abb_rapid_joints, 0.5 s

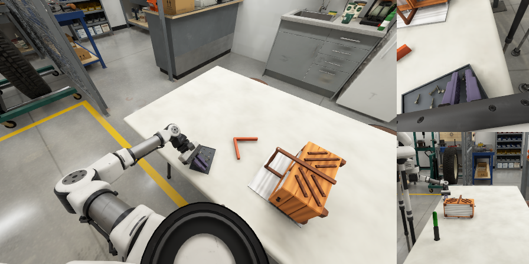R joints -75 77 110 103 54 76 99, 590 13 18, -36 -70 -62, -89 46 0, 12. Torso joints 635. Base. Head 5 49. Camera 247 7 664, 65 6 -76, 9 -100 0
MoveAbsJ [-74.8,76.9,109.5,102.8,53.9,76.2,99.2], vmax, fine, tool0;
g_MoveTo 12.1;
Set_torso [635.2];
Set_base [0.0,0.0,0.0];
Set_head [5.4,49.1];

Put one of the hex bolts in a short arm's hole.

MoveAbsJ [-74.8,76.9,109.5,102.7,53.8,76.4,99.3], vmax, fine, tool0;
g_MoveTo 3.8;
Set_base [-0.1,-0.2,0.0];
